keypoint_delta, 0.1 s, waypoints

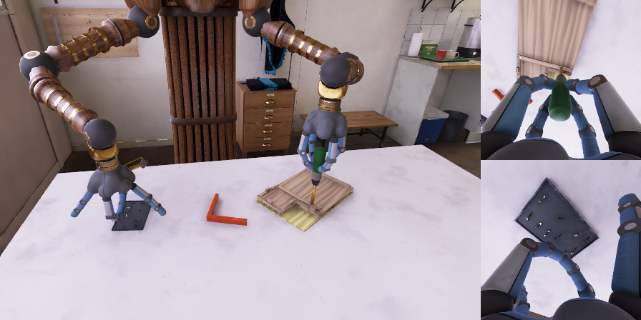R -374 599 720, 1 100 0, 5 0 -100, 0, tips 0 -7 162, 133 0 168, 0 8 162, -139 0 164. L 251 442 788, -2 100 -1, 97 2 22, 30, tips 0 26 178, 26 1 178, 1 -24 178, -23 0 177. Base. Camera 629, 1 48 88, 100 -1 0

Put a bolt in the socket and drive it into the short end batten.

R534463515500500500500500500t500502499i500500500m499498499r500500500 L512500503474501496504499503t504472483i458503472m499538473r529497482 B500501500
